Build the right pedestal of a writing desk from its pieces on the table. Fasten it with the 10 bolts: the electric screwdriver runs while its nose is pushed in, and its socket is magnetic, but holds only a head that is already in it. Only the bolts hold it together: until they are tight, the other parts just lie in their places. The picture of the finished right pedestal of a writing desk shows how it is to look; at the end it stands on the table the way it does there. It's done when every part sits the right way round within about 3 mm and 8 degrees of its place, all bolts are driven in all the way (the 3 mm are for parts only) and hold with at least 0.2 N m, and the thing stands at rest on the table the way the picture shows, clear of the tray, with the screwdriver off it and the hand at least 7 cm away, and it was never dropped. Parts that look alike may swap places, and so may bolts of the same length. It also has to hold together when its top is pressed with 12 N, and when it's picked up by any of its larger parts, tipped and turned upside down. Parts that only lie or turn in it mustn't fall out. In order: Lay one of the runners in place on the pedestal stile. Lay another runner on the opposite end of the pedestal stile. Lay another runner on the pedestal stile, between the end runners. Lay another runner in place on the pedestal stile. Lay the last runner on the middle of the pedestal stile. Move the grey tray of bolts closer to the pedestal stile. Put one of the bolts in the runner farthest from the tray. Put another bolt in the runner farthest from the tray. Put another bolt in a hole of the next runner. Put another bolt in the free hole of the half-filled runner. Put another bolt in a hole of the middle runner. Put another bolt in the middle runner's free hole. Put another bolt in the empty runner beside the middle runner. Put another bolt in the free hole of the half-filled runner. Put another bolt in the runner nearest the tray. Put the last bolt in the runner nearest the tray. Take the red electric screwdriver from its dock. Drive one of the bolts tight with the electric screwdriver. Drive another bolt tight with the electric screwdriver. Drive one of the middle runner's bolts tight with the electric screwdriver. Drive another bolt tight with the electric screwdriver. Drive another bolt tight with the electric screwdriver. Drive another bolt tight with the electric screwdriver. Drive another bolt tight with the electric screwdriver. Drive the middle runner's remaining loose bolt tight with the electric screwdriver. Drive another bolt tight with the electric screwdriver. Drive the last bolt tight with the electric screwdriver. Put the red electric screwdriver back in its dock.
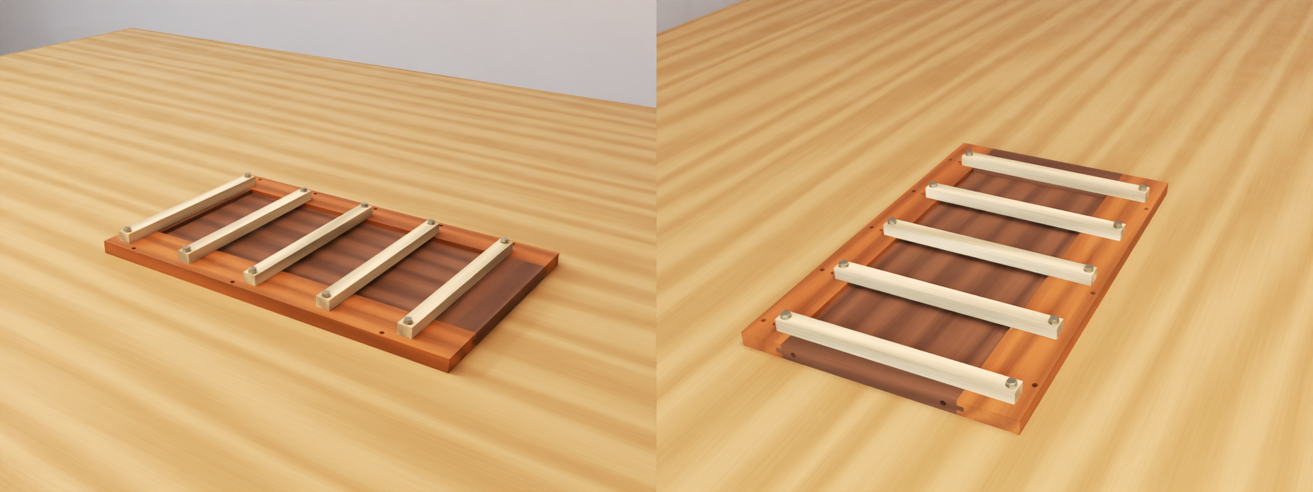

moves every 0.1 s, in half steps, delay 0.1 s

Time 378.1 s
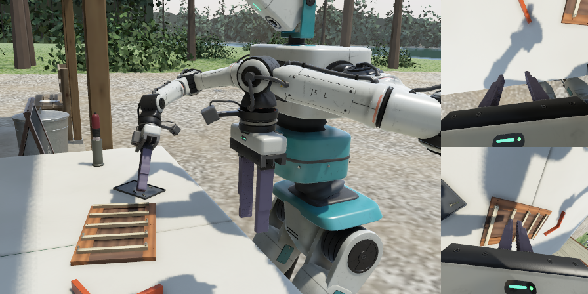C517 R445615520499582443529446421010e472550629 L516591421500600500463500593056e584537392

R479502546509544444500
R480506548513544446500
R481510546515544446500
R482514543517544447500
R484520541521542448500
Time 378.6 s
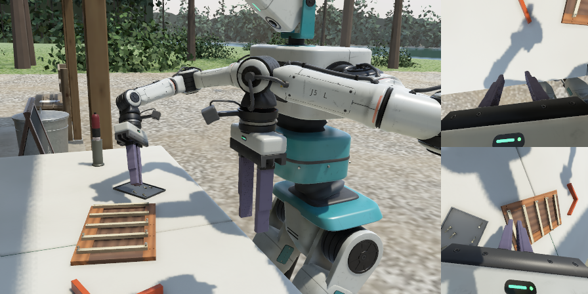C517 R440616533520583448465456417010e471549628 L516591421500600500463500593056e584537392

R484526541522540450500
R484526535520534460500
R488526528517526469500
R493524517512518479500
R497520510507510490500
